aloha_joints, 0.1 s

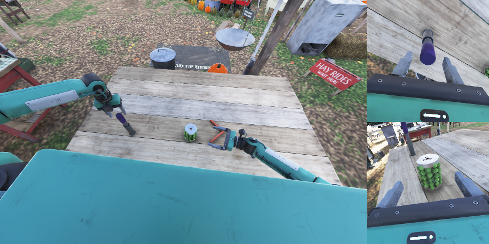R joints 12 50 -53 99 -34 33 -113, 457 -126 128, 26 95 -17, 96 -27 0, 108. L joints 70 76 -87 114 -102 76 -120, 474 423 234, 1 0 -100, 35 -94 1, 64. Torso joints 773. Base. Camera 122 9 790, 52 6 -85, 12 -99 0
[1.213, 1.327, -1.520, 1.987, -1.776, 1.327, -2.097, 0.58, 0.214, 0.866, -0.924, 1.734, -0.595, 0.568, -1.977, 0.99, 0.773, 0.000, 0.000, 0.000]

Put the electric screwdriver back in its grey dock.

[1.247, 1.339, -1.487, 2.004, -1.737, 1.386, -2.102, 0.58, 0.215, 0.866, -0.925, 1.734, -0.596, 0.567, -1.975, 0.99, 0.773, 0.000, 0.000, 0.000]
